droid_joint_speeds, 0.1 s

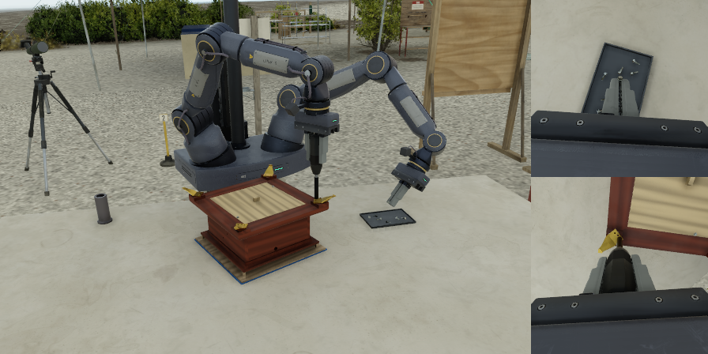R joints -24 47 1 62 -19 79 101, 558 -36 274, 0 0 -100, -95 -31 0, 31. L joints 25 56 0 70 18 66 52, 533 272 59, -6 -64 -76, -100 9 0, 2. Torso joints 515. Base. Camera 1470 -656 659, -83 42 -37, 47 88 -3

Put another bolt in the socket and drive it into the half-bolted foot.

[0.00, 0.00, 0.00, 0.01, 0.00, -0.02, 0.00, 0.81, 0.00, 0.00, 0.00, 0.00, 0.00, 0.00, 0.00, 0.98, 0.000, 0.000, 0.000, 0.00]
